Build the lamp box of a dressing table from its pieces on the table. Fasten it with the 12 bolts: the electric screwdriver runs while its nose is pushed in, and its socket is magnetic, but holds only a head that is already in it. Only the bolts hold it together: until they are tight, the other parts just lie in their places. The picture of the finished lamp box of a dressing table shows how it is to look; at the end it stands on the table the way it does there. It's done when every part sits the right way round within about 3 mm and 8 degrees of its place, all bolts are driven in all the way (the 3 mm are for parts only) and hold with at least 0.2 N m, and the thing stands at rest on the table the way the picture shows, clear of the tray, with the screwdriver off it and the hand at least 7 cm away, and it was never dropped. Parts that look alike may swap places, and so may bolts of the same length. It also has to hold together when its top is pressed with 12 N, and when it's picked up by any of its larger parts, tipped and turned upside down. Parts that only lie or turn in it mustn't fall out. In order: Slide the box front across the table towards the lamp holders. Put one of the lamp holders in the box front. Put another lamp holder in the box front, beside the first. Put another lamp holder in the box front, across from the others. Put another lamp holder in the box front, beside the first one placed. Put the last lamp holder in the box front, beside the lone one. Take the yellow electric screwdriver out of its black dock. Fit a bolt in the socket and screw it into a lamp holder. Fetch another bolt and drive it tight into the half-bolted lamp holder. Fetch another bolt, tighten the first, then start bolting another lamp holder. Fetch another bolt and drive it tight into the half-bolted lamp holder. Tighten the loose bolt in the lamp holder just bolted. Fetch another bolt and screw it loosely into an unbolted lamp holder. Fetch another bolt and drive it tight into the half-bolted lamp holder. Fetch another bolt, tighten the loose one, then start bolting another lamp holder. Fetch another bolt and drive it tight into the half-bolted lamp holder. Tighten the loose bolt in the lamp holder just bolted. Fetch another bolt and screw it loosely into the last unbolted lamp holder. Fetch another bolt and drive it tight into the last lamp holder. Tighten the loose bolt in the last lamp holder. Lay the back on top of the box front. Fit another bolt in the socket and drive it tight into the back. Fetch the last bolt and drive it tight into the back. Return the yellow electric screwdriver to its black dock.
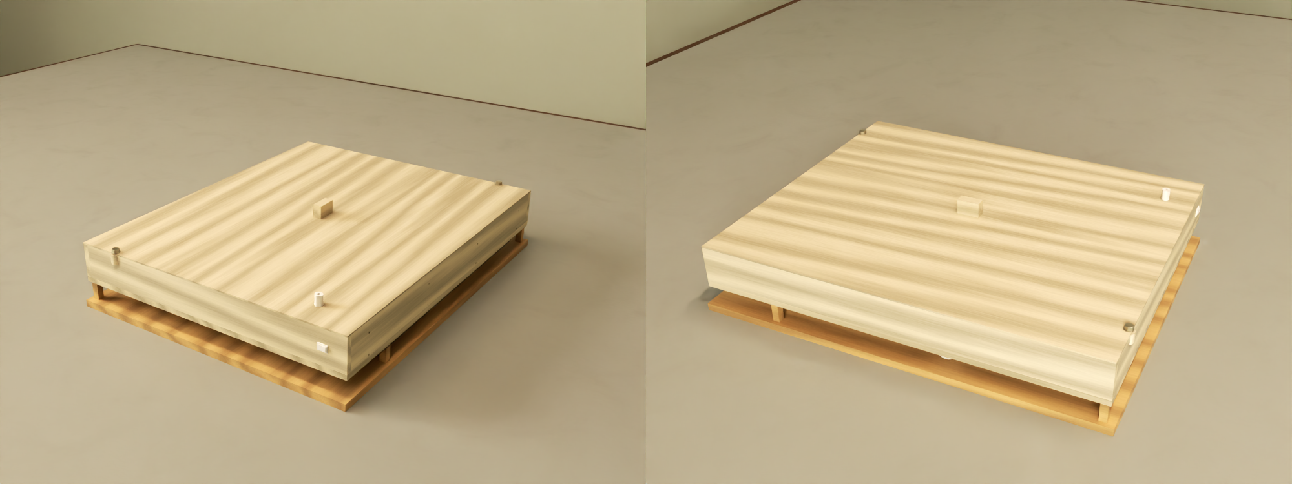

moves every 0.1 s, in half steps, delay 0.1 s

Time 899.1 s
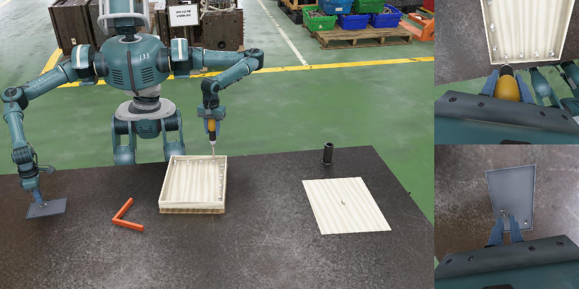C533 R315745544497600499531500405014e288664609 L491709602500600499406500534036e538651661

L500504500
L498502499
hold
L500500500
L502500501
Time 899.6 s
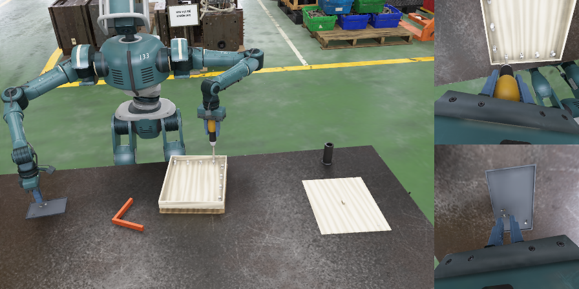C533 R315745544497600499531500405014e288664609 L491710602500600499406500534036e538651661

hold
hold
L499500502
L497500501
L497500501
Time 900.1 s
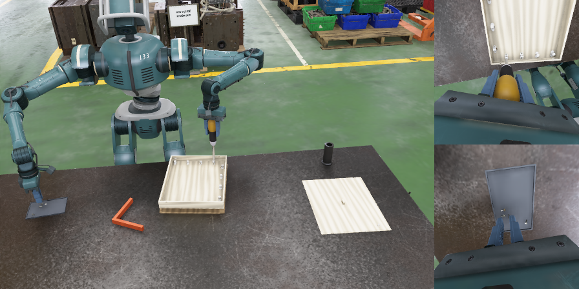C533 R315745544497600499531500405014e288664609 L491710602500600499406500534036e538651662

L497500501
hold
L500502500
L503502499
hold
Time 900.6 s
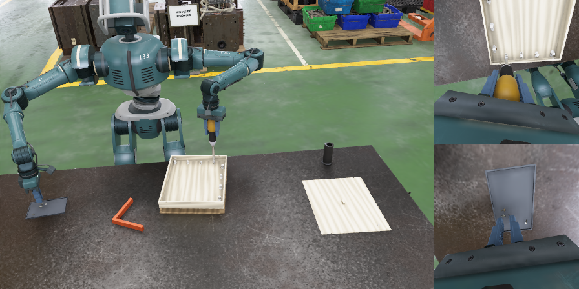C533 R315745545497600499531500405014e288664609 L491710602500600499406500534036e538651661

L503502499
hold
L500504500
hold
L500498500
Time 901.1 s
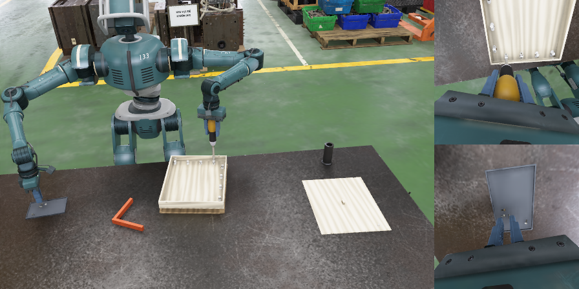C533 R315745545497600499531500405014e288664609 L491711602500600499406500534036e538651661

L500500500
hold
hold
hold
hold
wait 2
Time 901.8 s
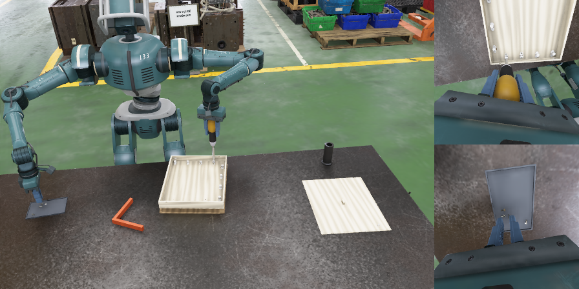C533 R315745544497600499531500405014e288664609 L491711602500600499406500534036e538651661

hold
hold
hold
hold
hold
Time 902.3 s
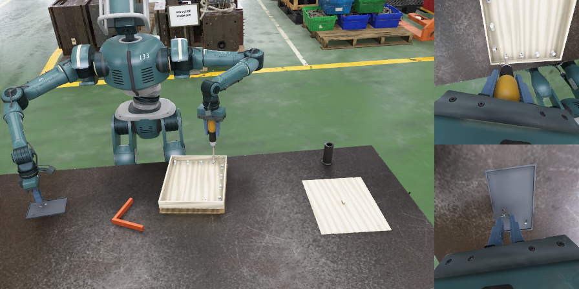C533 R315745544497600499531500405014e288664609 L491711602500600499406500534036e538651661

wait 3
L499500502
hold
L499502502
L499502502
L499502502
L501502503
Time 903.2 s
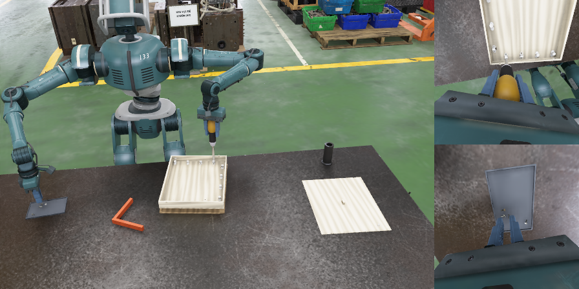C533 R315745544497600499531500405014e288664609 L491711602500600499406500534036e538651661

L501502503
L499502502
hold
hold
L500502500502502501500
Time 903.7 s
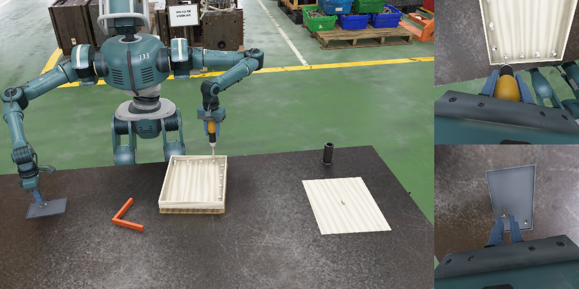C533 R315745544497600499531500405014e288664609 L491712603500600498406501534036e538651662

hold
hold
hold
hold
hold
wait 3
